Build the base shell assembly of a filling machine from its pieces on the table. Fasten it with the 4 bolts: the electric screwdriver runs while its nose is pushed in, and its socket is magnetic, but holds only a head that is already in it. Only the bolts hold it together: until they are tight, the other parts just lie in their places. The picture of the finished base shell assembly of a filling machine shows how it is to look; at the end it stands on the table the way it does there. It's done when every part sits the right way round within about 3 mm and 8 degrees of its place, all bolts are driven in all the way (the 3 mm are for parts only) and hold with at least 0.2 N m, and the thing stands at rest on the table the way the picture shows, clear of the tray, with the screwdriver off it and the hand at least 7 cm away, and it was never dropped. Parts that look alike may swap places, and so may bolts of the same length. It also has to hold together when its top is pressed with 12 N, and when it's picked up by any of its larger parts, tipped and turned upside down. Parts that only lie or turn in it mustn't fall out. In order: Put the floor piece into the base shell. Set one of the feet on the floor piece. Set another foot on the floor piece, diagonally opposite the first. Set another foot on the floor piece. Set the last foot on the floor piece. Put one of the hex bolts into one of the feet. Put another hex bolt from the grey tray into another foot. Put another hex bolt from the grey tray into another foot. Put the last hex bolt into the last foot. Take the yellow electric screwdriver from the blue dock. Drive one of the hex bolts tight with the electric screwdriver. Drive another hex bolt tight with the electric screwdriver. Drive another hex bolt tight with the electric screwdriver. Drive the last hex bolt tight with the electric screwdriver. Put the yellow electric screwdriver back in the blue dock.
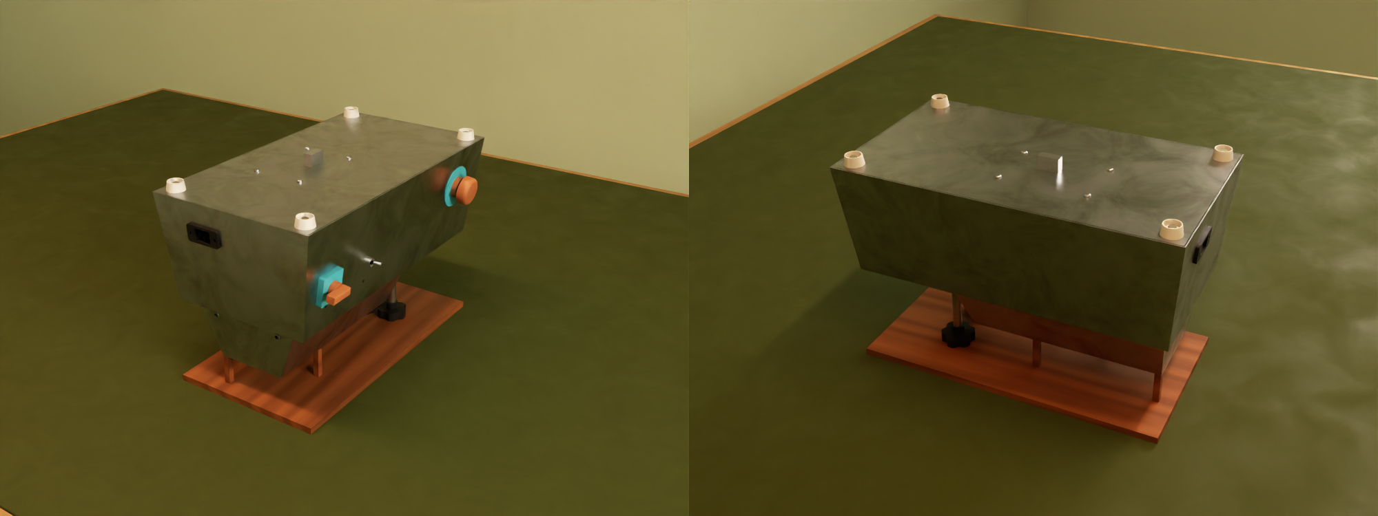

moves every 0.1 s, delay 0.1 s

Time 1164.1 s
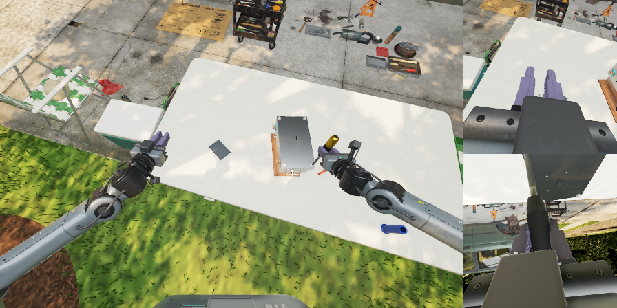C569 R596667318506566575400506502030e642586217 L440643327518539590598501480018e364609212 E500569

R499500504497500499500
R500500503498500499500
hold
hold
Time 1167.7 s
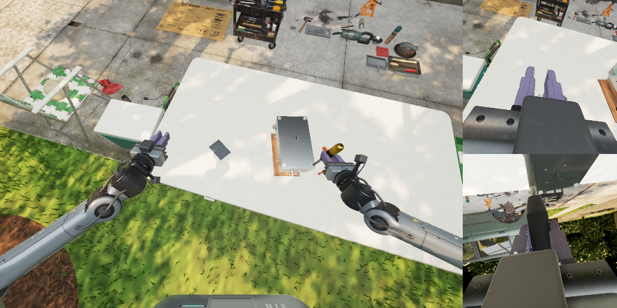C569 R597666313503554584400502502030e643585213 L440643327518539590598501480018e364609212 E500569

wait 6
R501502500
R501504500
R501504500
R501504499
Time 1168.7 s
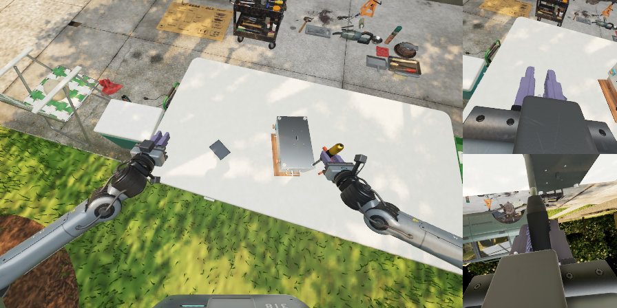C569 R597667313503554584400502502030e643585213 L440643327518539590598501480018e364609212 E500569

R501504499
hold
R501505500
hold
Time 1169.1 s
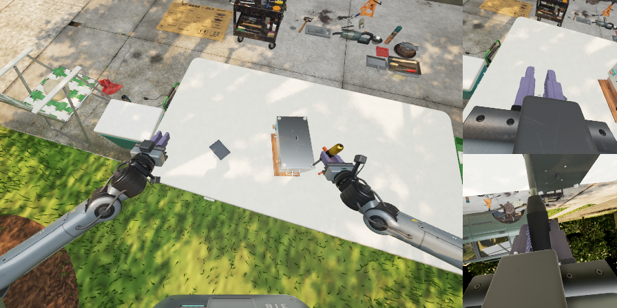C569 R597667313503553584400501502030e643585213 L440643327518539590598501480018e364609212 E500569

hold
hold
hold
R501504499
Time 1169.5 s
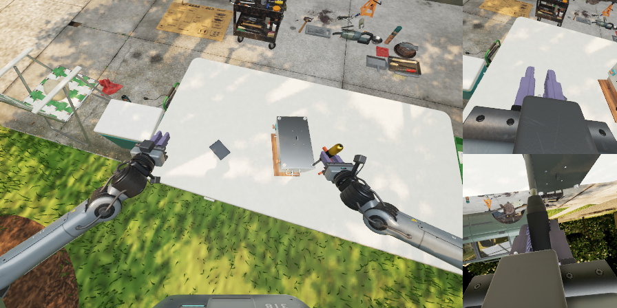C569 R597667313503554584400501502030e643586213 L440643327518539590598501480018e364609212 E500569

hold
R501504500
R501504499
R501504498
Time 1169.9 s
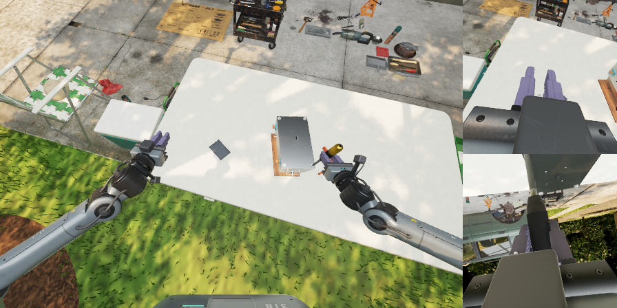C569 R597668313503554584400501502030e643586213 L440643327518539590598501480018e364609212 E500569

R501504497
R501505498
hold
R501505500
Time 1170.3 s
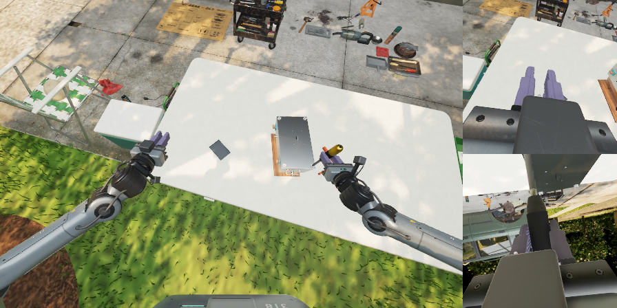C569 R597668312503553585400501502030e643586213 L440643327518539590598501480018e364609212 E500569

R501505501
hold
hold
R501505499
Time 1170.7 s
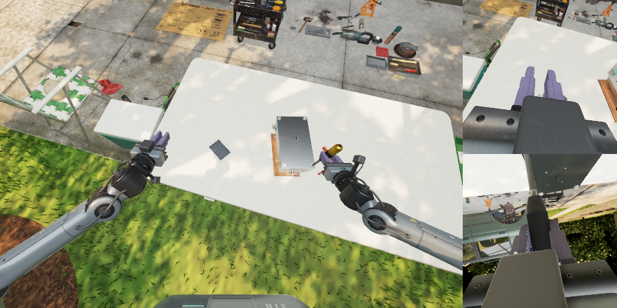C569 R597668313503554584400501502030e643586213 L440643327518539590598501480018e364609212 E500569

hold
hold
R501506500
hold
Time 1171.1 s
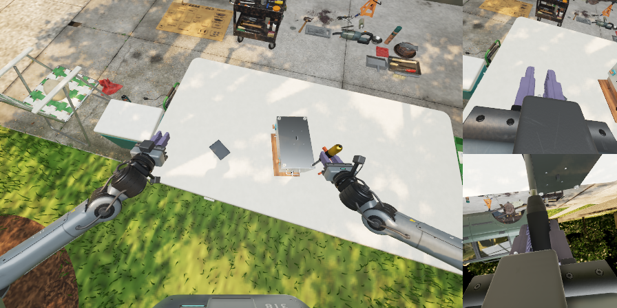C569 R597668313503553584400502502030e643587213 L440643327518539590598501480018e364609212 E500569

hold
R501505499
hold
hold
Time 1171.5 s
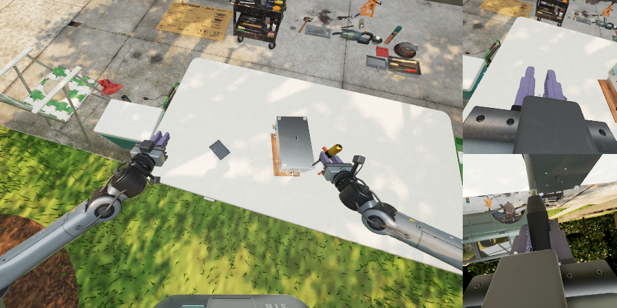C569 R597668313503553584400502502030e643587213 L440643327518539590598501480018e364609212 E500569

hold
R501505500
hold
hold
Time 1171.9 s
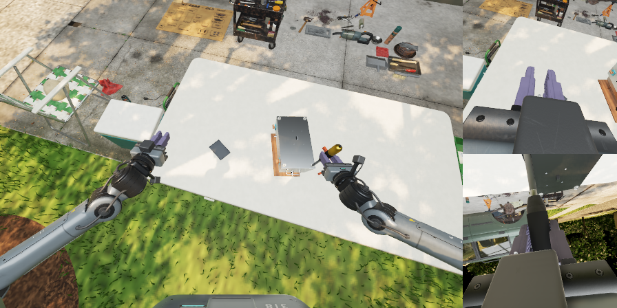C569 R597669313502554584400502502030e643587213 L440643327518539590598501480018e364609212 E500569

hold
R502505499
hold
R502505499500502499500
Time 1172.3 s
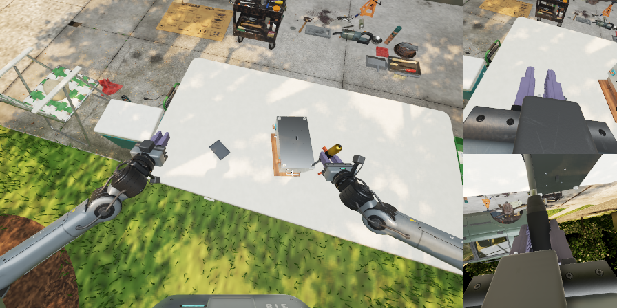C569 R597669313502553584400502501030e643587213 L440643327518539590598501480018e364609212 E500569

R501506500
hold
hold
hold
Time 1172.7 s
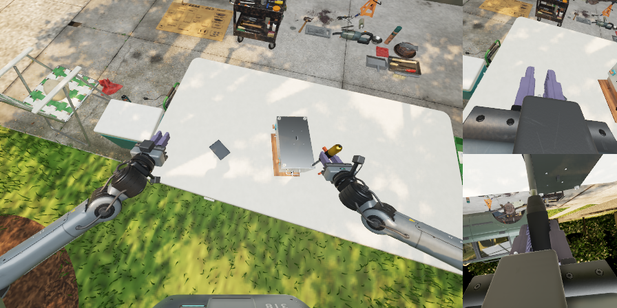C569 R597669313503554584400502502030e643587213 L440643327518539590598501480018e364609212 E500569

hold
Re497513489
hold
hold
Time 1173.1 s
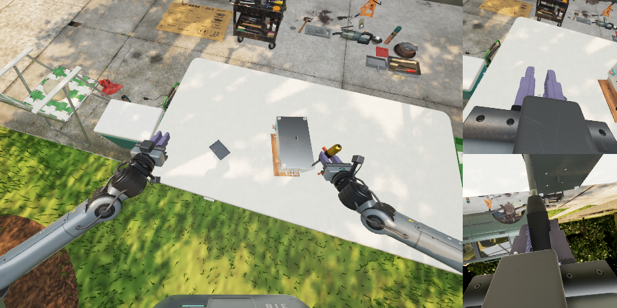C569 R597669313503554584400502502030e642588212 L440643327518539590598501480018e364609212 E500569

hold
hold
hold
hold
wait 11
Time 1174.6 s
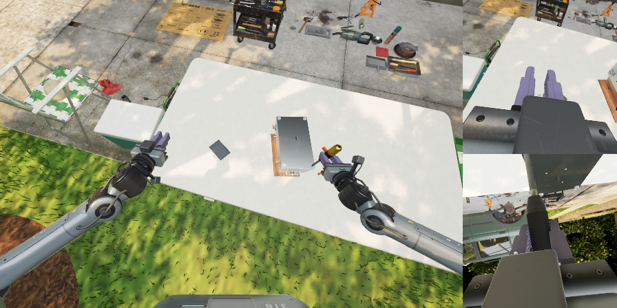C569 R597669313503554584400502502030e642590210 L440644327518539590598501480018e364609212 E500569

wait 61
R501505499
R501499499
R501493499
R502487500
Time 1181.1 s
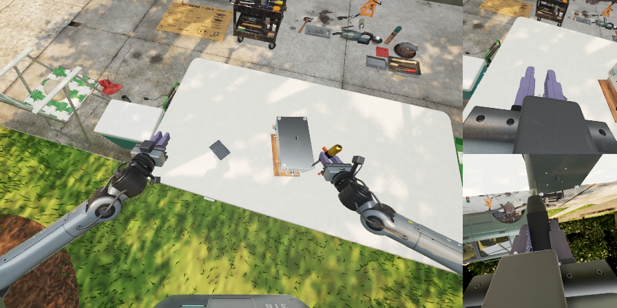C569 R597668313503553585400502502030e642589210 L440644327518539590598501480018e365609212 E500569

R503481500499502499500
R511475500498505501500
R521474500496508502500
R535477499495511503500
